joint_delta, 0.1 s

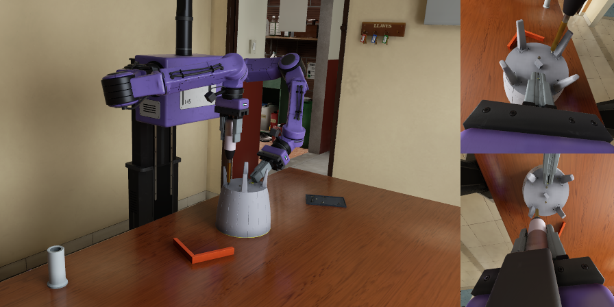R joints 90 56 101 118 52 124 108, 432 -188 299, 0 0 -100, 100 3 0, 35. L joints 103 11 44 86 28 -36 76, 475 -100 160, -14 -81 -57, -99 17 0, 2. Torso joints 786. Base. Camera 1288 -1297 619, -59 77 -26, 79 62 4

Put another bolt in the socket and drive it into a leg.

R499500499500499498501490 L498498498498499500501504
